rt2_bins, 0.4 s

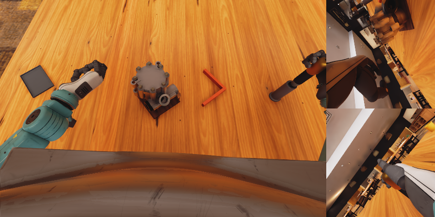R 472 -416 210, 48 87 14, 88 -48 3, 0, tips 65 95 79, 23 57 91, 5 53 88. L 441 257 191, 91 35 -22, -39 91 -13, 8, tips 18 -30 107, 18 -64 108, 7 -43 74. Base. Head 3 66. Camera 122 2 593, 40 2 -92, 4 -100 0

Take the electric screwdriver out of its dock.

0 128 128 165 128 128 128 255 128 128 128 128 127 128 128 127 127 128 128 128 128 128 128 233 128 128 128 128 128 128 128 128 128 128 128 128 128 128
